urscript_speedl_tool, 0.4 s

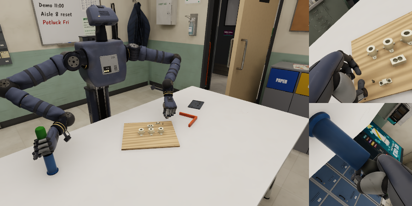R -509 493 606, -75 8 -66, 66 16 -73, 0, tips 36 62 103, 20 34 72, 6 33 72, -9 28 68, -21 27 68. L 67 569 1047, -15 98 -11, -24 7 97, 3, tips 18 -34 106, 18 -60 108, 6 -43 74, -10 -40 66, -22 -39 60. Camera 624, 0 41 91, 100 0 0

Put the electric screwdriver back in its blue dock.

speedl(in_tool([0.005, 0.000, -0.001, 0.00, 0.00, 0.00]), a=5) # right
rq_move(255) # right
set_thumb([0.000, 0.000, 0.000]) # right
set_index([0.000, 0.000, 0.000]) # right
set_middle([0.000, 0.000, 0.000]) # right
set_ring([0.000, 0.000, 0.000]) # right
set_little([0.000, 0.000, 0.000]) # right
speedl(in_tool([0.000, 0.000, 0.000, 0.00, 0.00, 0.00]), a=5) # left
rq_move(247) # left
set_thumb([0.000, 0.000, 0.000]) # left
set_index([0.000, 0.000, 0.000]) # left
set_middle([0.000, 0.000, 0.000]) # left
set_ring([0.000, 0.000, 0.000]) # left
set_little([0.000, 0.000, 0.000]) # left
